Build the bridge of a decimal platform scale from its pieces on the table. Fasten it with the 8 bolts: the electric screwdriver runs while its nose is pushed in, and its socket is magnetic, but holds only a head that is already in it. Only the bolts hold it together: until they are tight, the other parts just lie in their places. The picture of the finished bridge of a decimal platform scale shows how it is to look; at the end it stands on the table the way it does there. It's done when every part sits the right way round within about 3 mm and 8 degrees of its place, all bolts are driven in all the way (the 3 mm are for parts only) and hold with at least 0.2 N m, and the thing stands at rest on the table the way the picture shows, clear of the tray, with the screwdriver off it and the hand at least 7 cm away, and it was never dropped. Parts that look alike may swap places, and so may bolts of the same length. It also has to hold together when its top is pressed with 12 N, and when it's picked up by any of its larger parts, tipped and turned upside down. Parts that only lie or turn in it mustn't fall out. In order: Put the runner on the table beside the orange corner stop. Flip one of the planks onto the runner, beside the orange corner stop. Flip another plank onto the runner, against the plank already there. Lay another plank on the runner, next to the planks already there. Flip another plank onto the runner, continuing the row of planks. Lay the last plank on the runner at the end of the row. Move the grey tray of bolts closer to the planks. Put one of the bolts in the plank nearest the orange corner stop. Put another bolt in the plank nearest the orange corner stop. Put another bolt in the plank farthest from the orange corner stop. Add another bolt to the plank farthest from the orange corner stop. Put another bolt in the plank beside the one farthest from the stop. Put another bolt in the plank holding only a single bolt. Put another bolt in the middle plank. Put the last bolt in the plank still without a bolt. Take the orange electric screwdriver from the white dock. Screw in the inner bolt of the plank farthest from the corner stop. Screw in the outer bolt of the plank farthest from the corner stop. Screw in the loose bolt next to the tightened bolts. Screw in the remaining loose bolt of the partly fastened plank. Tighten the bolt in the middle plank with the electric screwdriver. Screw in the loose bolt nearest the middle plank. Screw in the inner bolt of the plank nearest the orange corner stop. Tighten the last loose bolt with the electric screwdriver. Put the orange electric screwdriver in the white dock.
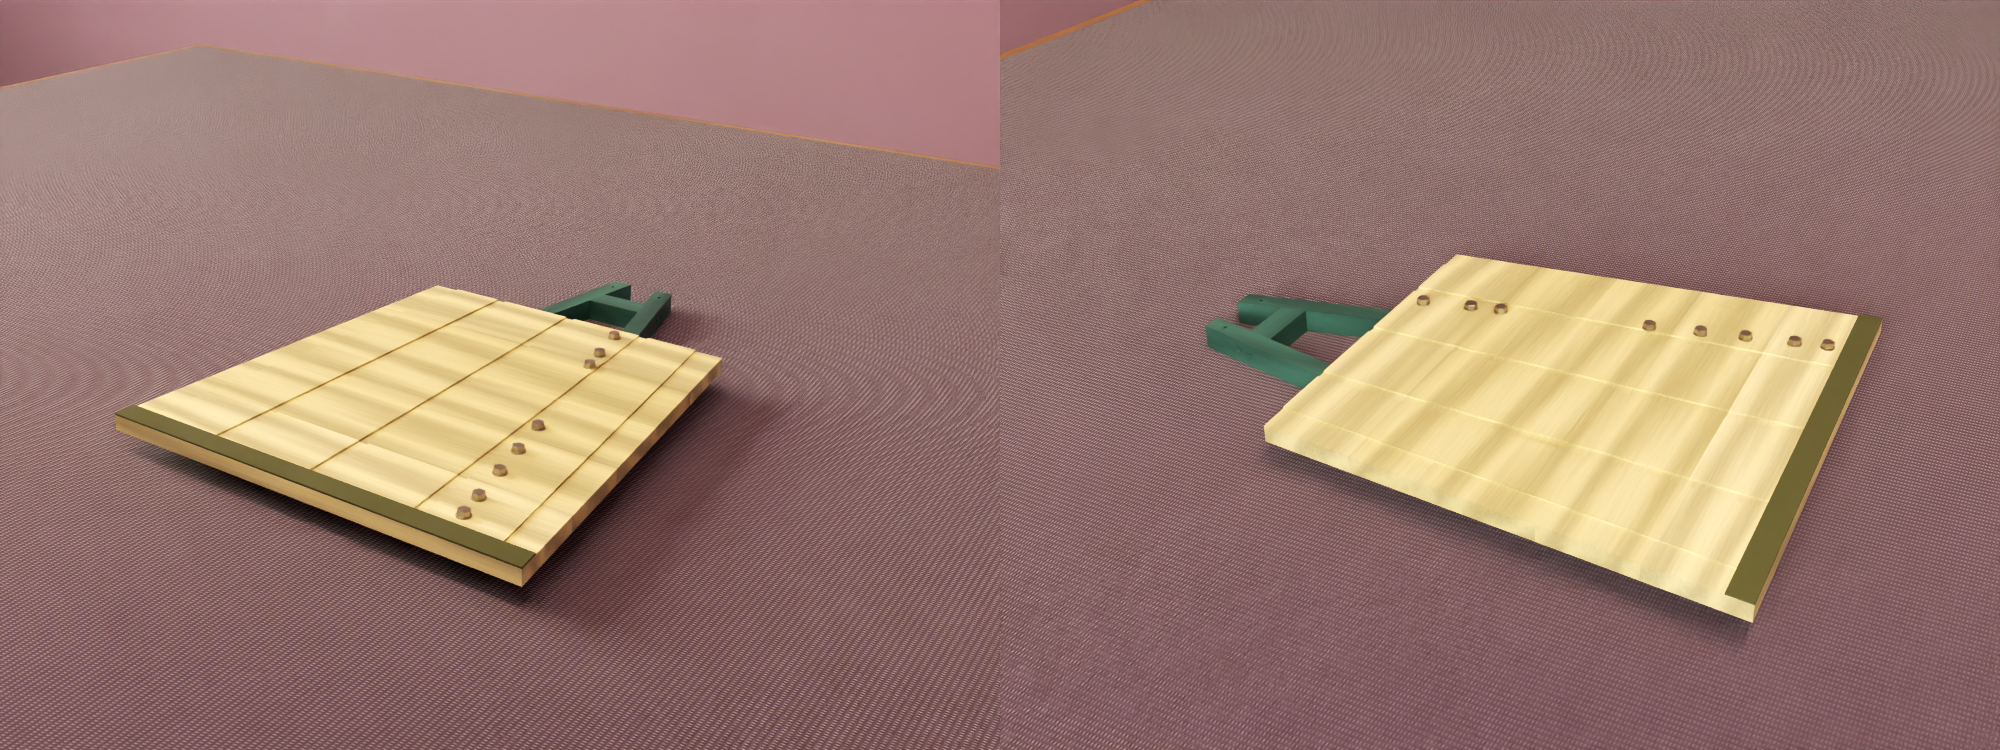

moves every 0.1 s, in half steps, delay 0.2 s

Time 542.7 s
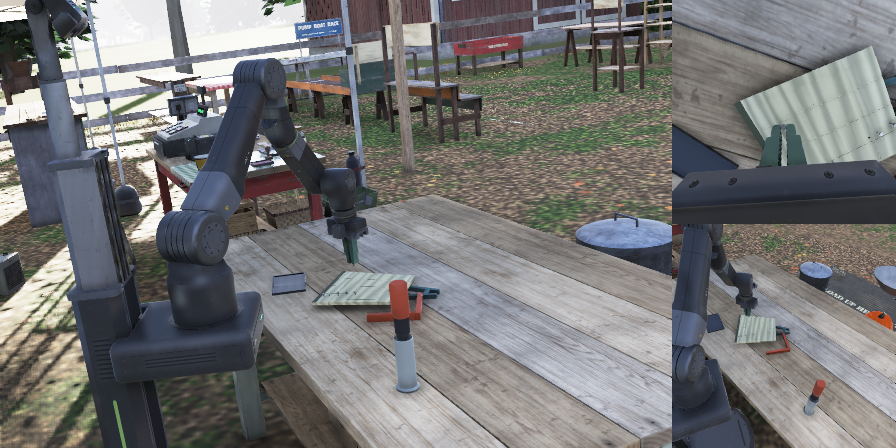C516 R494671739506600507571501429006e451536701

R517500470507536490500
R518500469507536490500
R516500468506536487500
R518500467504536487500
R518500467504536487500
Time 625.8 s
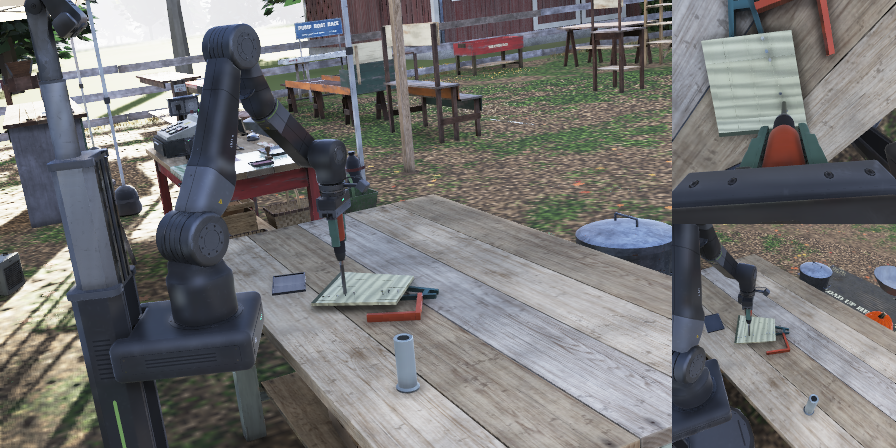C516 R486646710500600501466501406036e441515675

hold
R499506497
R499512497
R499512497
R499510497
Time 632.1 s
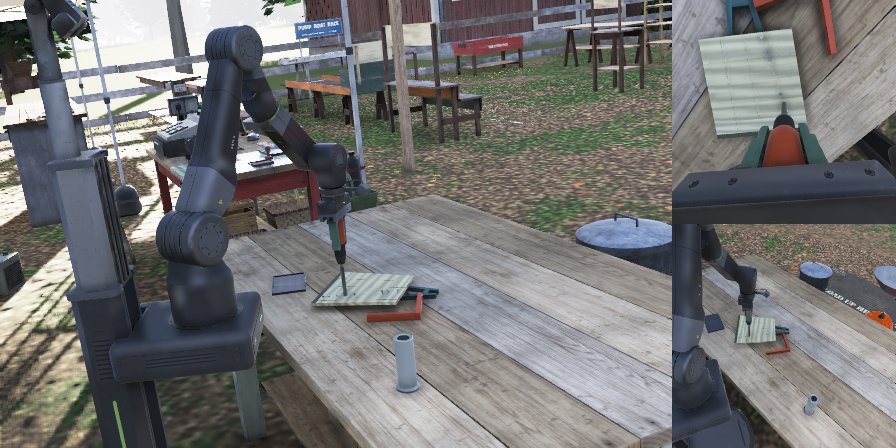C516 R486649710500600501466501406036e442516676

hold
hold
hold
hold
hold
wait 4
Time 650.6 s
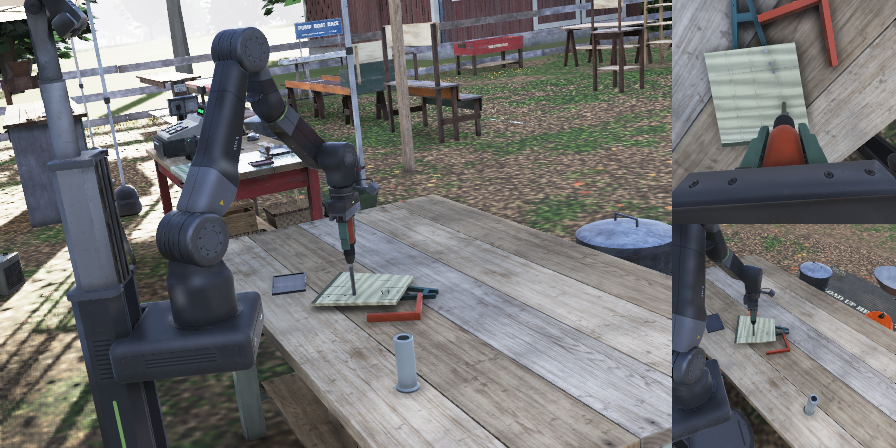C516 R492649709500600500466500406036e446518677

R506496516485500504500
R506498521482500505500
R506498523484500506500
R507500521484500506500
R507502521484500506500
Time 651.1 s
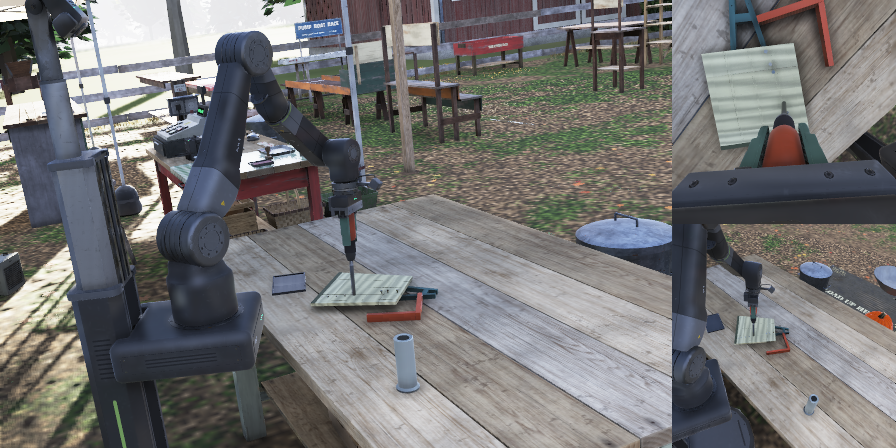C516 R493648712497599490466489407036e447520681

R506504523484500506500
R506504523482500505500
R507506526482500505500
R507506526481500506500
R506500523485500504500
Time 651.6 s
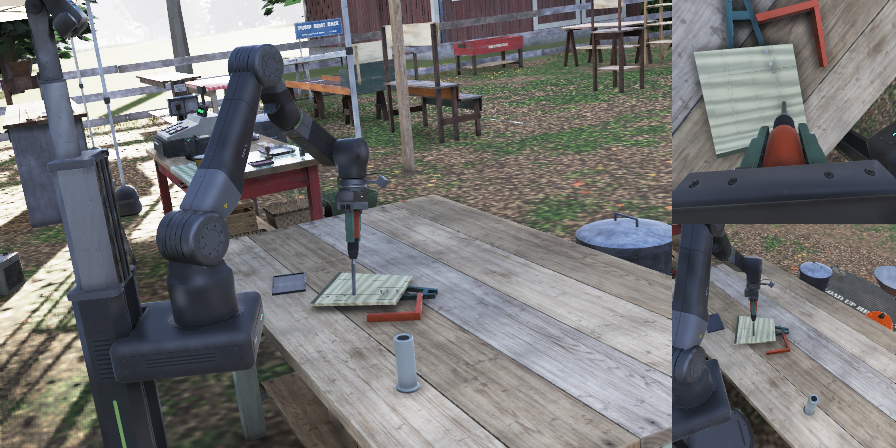C516 R496649719490595472467470410036e451529692

R506492519490500502500
R507480512
R509474500505500498500
R520472483518500495500
R531474468526500493500
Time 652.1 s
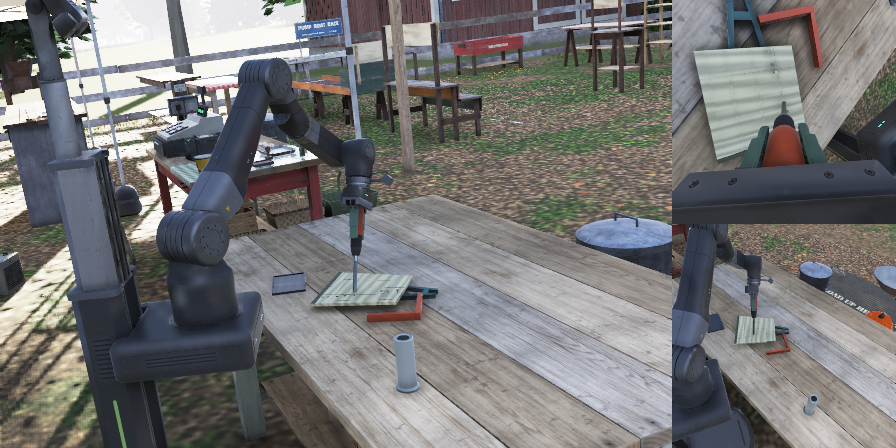C516 R498648724486591460469458415036e454536699

R535480459532500489500
R534486457535500488500
R534488457532500489500
R531490459529500490500
R524492469521500493500
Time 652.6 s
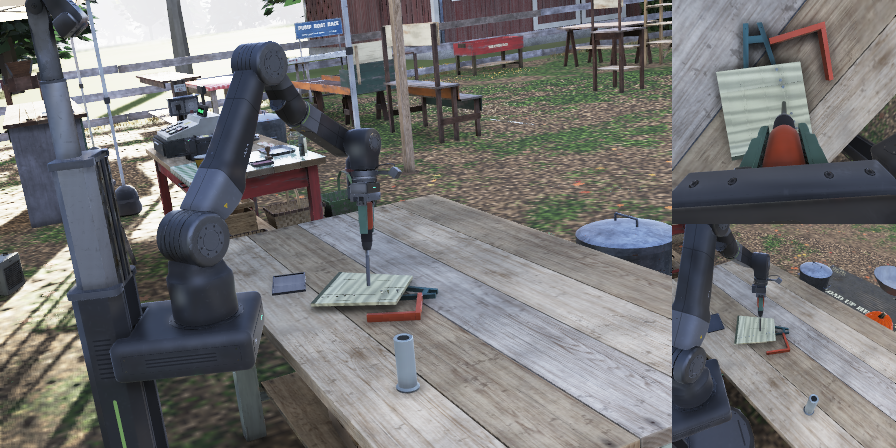C516 R506643717494598483466482408036e454525685

R515494478513500495500
R505496489506500496500
hold
hold
hold
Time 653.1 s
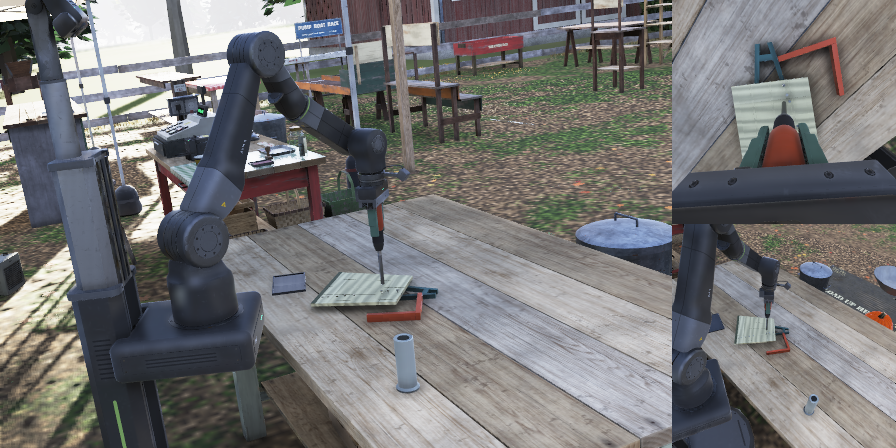C516 R512642710500600501466501406036e454520675

R499496497
hold
hold
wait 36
R495500493
R492506485
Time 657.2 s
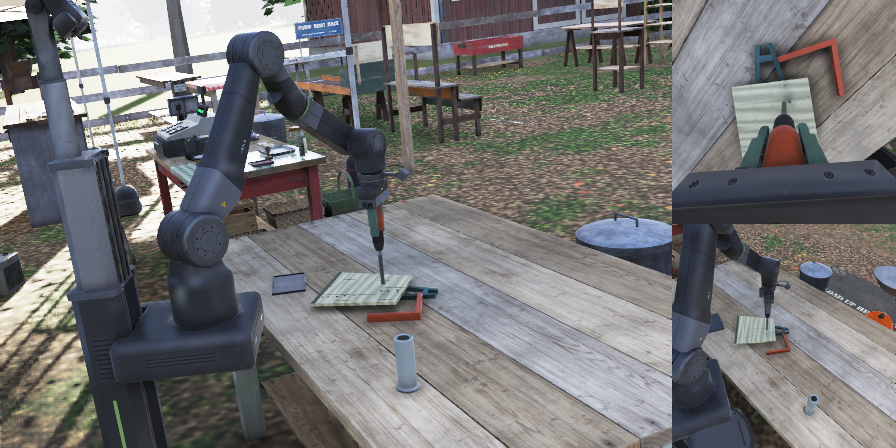C516 R512642710501600501466501406036e453520675

R491510482
R494510486
R495508491
R497504496
hold
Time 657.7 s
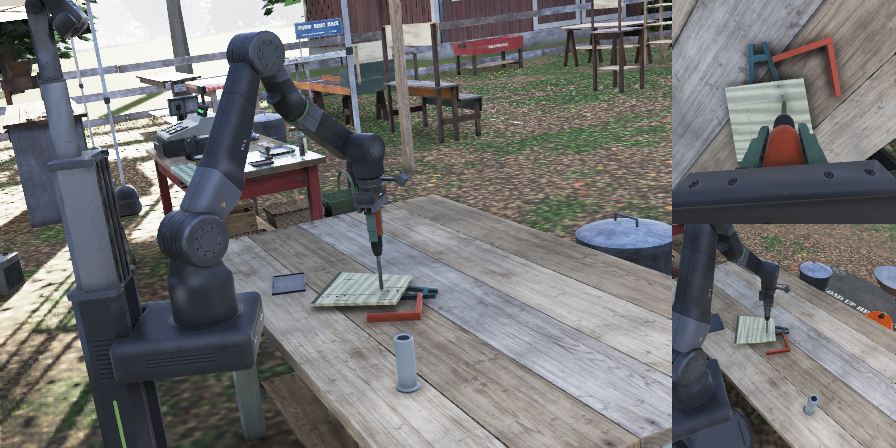C516 R511645707501600501465501406036e454520675

R499500497
R497502496
hold
R496504498499500502500
R499506497
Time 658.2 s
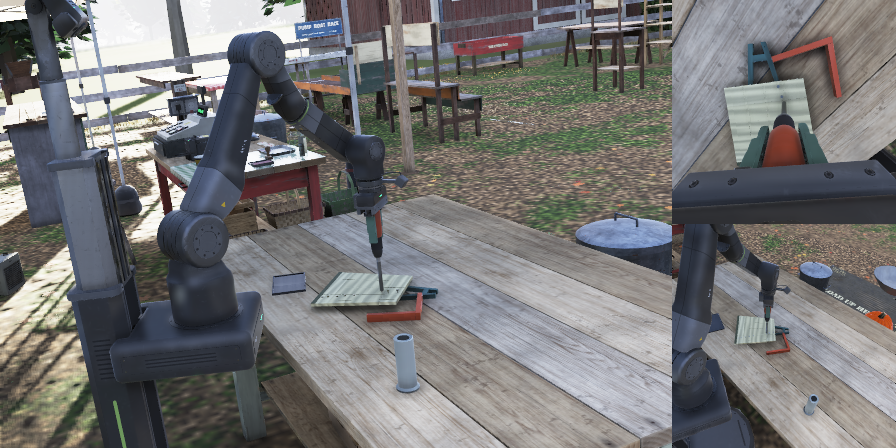C516 R510646707501600501465501406036e454520675

hold
hold
hold
hold
hold
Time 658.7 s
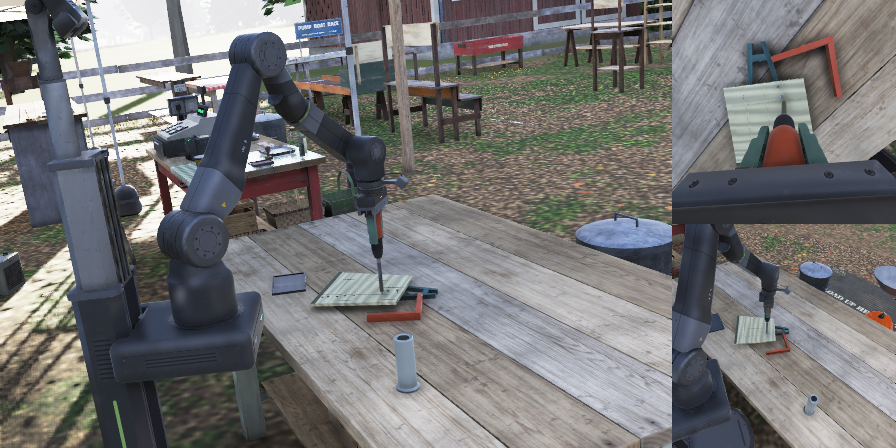C516 R511646707500600501465501406036e455521675

hold
hold
hold
hold
hold
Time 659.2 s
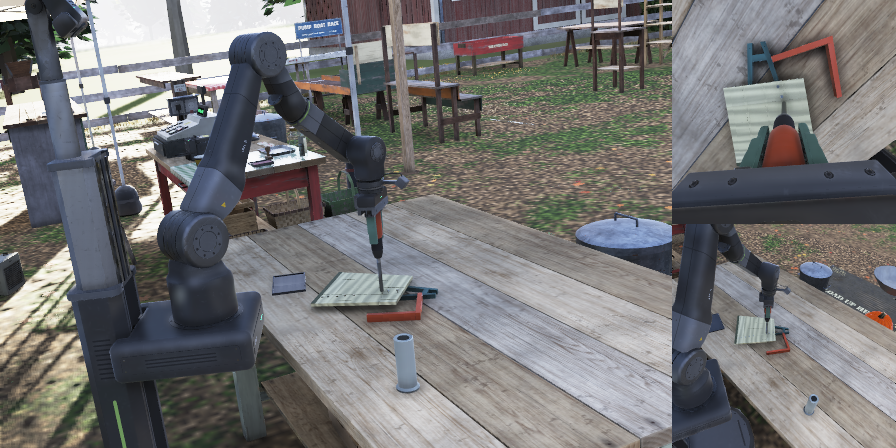C516 R511646707500600501465501406036e455521675

hold
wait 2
R496502498
hold
R498506499
R499510497
